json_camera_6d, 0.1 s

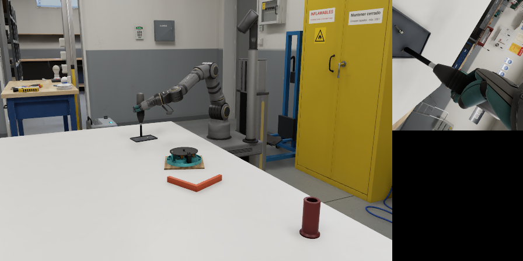R -301 -100 1749, -80 22 56, -52 20 -83, 0, tips 14 38 101, 17 43 102, 4 33 100. Base. Camera 448, -1 -97 -23
{"arm": {"position": [-0.301, -0.100, 1.749], "rotation": [0.296, 0.954, 0.041, -0.523, 0.198, -0.829], "gripper": 0.000, "thumb": [0.014, 0.038, 0.101], "index": [0.017, 0.043, 0.102], "middle": [0.004, 0.033, 0.100]}, "base": [0.000, 0.000, 0.000]}

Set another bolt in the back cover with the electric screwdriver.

{"arm": {"position": [-0.291, -0.101, 1.752], "rotation": [0.316, 0.947, 0.059, -0.462, 0.207, -0.862], "gripper": 0.000, "thumb": [0.019, 0.066, 0.083], "index": [0.016, 0.021, 0.089], "middle": [0.004, 0.031, 0.098]}, "base": [0.000, 0.000, 0.000]}
